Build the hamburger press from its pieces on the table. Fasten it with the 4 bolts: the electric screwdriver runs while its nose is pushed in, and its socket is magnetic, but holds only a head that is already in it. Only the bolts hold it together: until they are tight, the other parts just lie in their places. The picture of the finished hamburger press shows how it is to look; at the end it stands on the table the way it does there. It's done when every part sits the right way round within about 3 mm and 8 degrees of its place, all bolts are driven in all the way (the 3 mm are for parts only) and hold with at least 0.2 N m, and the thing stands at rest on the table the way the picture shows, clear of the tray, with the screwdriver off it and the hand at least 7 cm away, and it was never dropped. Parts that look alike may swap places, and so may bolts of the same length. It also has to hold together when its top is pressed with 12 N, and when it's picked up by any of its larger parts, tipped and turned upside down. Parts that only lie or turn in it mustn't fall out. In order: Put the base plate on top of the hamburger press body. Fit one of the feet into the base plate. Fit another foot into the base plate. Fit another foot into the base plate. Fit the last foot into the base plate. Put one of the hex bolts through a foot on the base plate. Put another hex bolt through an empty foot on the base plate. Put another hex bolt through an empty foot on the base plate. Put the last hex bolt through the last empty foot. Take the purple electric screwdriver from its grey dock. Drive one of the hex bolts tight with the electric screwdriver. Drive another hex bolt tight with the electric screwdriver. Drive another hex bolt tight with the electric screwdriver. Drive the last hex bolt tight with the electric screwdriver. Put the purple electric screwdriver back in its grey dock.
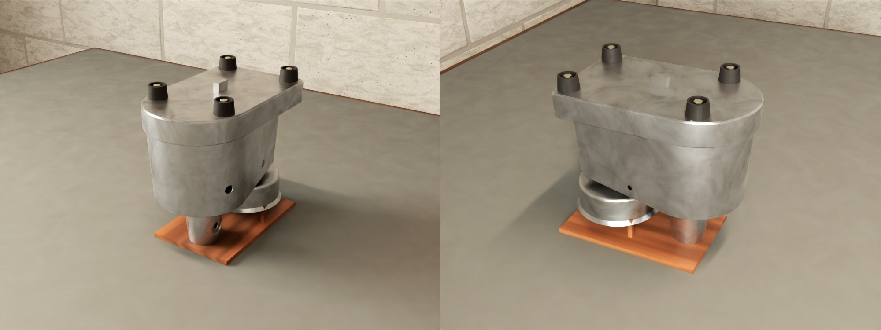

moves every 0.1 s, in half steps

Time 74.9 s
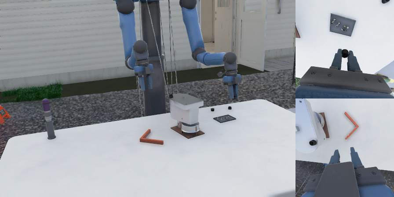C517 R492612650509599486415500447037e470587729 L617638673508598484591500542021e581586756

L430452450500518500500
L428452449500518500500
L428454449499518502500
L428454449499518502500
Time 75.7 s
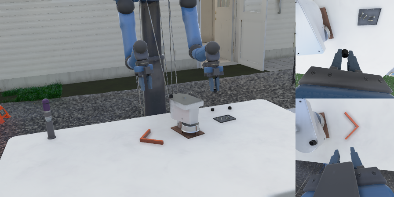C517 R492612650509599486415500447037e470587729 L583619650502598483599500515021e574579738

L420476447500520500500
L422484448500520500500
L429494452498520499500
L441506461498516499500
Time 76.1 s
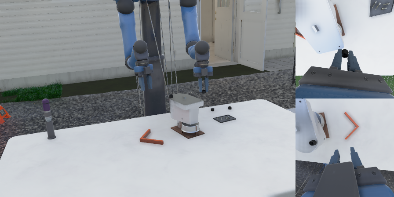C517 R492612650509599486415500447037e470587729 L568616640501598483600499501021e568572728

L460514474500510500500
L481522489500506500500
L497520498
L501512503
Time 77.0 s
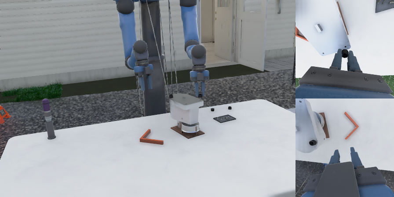C517 R492612650509599486415500447037e470587729 L563621636500598483600499496021e565569725

hold
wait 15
L501502503
L501512505
L500520507
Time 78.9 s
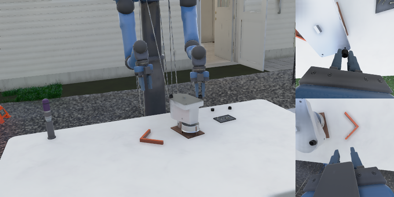C517 R492612650509599486415500447037e470587729 L563623637500599483600499496021e565570726

L500520507
L500516504
L501514503
L501510503
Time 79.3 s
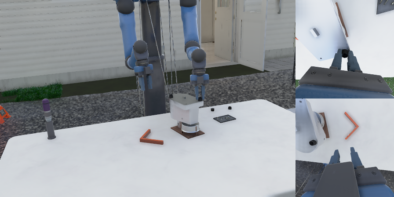C517 R492612650509599486415500447037e470587729 L563626638500599483600499496021e565571727

hold
L500502500500500500515
hold
hold
hold
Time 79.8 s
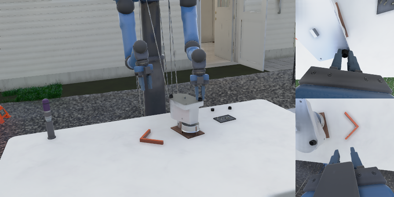C517 R492612650509599486415500447037e470587729 L563626638500598483600499496027e566571727

hold
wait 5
L500500500
hold
hold
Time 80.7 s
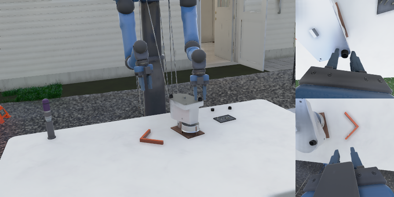C517 R492612650509599486415500447037e470587729 L563627638500598483600499496036e565571727

hold
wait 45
L500492500
L500474500
L502458504500498500506
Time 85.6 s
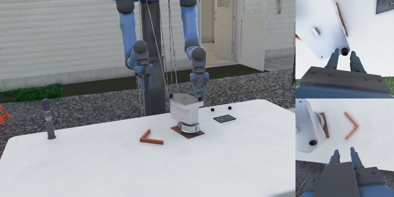C517 R492612650509599486415500447037e470587729 L563623638500598483600499496036e565571727

L509456512499496502500
L519462527499492502500
L537478552500486504500
L554494571500480504500
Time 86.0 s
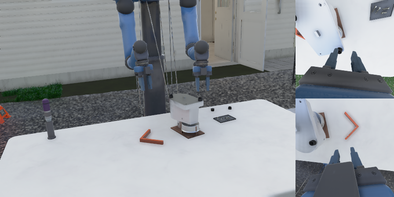C517 R492612650509599486415500447037e470587729 L568616644500598482600501503042e568575733

L561508582501478503500
L562516585502478501500
L560526584500478500500
L558532583500480500500
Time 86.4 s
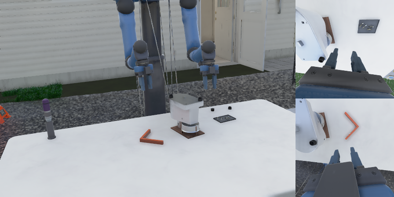C517 R492612650509599486415500447037e470587729 L583620665501598481598503521042e572584749

L561536582500480500500
L561538582501480498500
L559542581503480499500
L558544580503480499500
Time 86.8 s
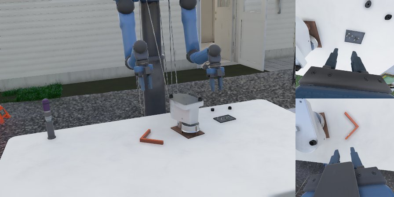C517 R492612650509599486415500447037e470587729 L596629683504598482593503536042e573590766

L556544579501482498500
L556544579501482498500
L557544577501480498500
L557548577501480498500
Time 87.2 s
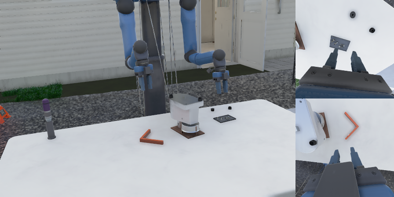C517 R492612650509599486415500447037e470587729 L609639701507598484587502550042e571592779

L555550576501480498500
L554550575501480498500
L554548578502480497500
L552546574504480498500
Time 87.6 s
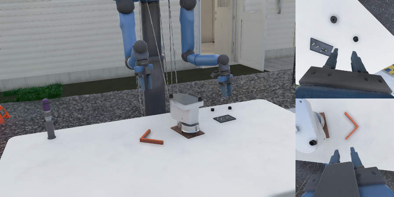C517 R492612650509599486415500447037e470587729 L621651718510598486578500562042e566593788

L544544560501482498500
L530544543501486498500
L515538522
L504528505
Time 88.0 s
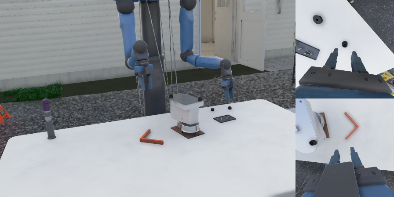C517 R492612650509599486415500447037e470587729 L627660726512599488573500569042e564592790

hold
L498502499
hold
hold
hold
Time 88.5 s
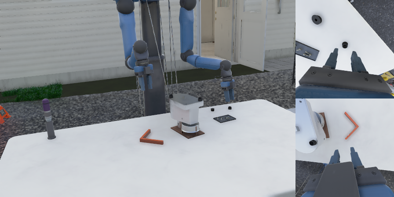C517 R492612650509599486415500447037e470587729 L626661726512599488573499569042e565592789

hold
hold
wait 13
L500508500
L500526500
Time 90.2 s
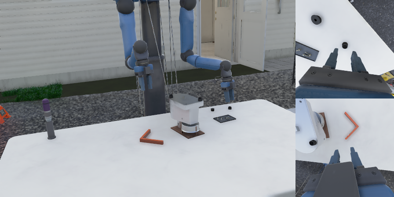C517 R492612650509599486415500447037e470587729 L627662726512598488573499569042e565592789

L500540500
L500546500
L500542500
L500534500
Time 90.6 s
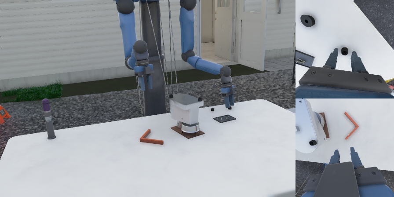C517 R492612650509599486415500447037e470587729 L627672726512599488573499569042e566593788

L499522502
L499510502
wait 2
L500498500500500500460
L500500500500500500460
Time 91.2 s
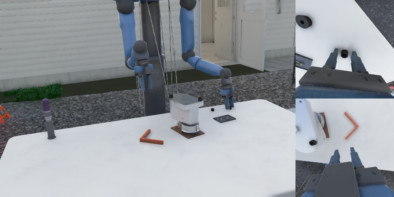C517 R492612650509599486415500447037e470587729 L626674726512598488573499569042e567593787

L500500500500500500460
hold
L500498500500500500469
hold
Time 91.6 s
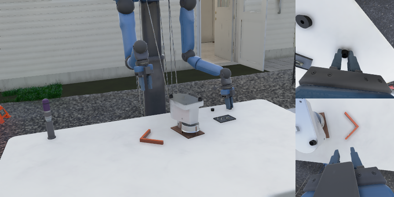C517 R492612650509599486415500447037e470587729 L627674726512599488573499569022e567593787

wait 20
L500498500
L500482500
L497462498
L484452491500506500500
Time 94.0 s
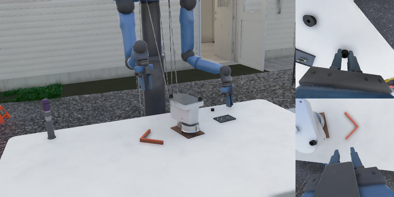C517 R492612650509599486415500447037e470587729 L626670725512598488573499569022e566592788

L468448479500512500500
L451444465500518500500
L438444455499524502500
L433442452499524502500
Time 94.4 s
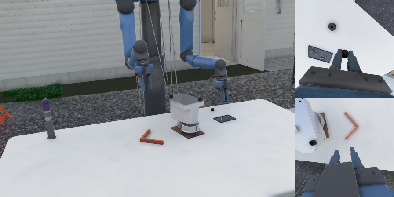C517 R492612650509599486415500447037e470587729 L616658718511598486581499558022e564592791

L433440452499524502500
L433442452499524502500
L433444452499522502500
L433444452499522502500
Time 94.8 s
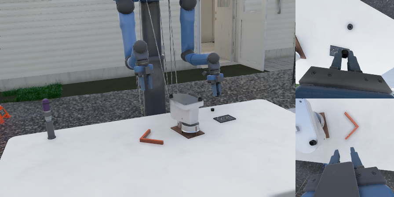C517 R492612650509599486415500447037e470587729 L601645708508598484590500543022e566592790

L434444450501522503500
L432444449502524501500
L430446450500524500500
L427448451499522502500
